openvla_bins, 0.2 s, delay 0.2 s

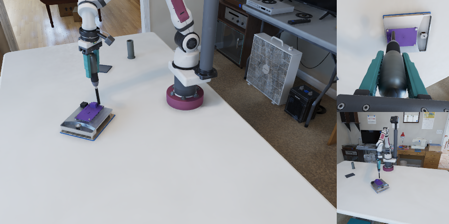R -287 -152 1069, -10 77 63, -47 52 -71, 36. Camera 721, 0 -81 -59

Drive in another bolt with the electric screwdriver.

121 138 112 128 128 128 64
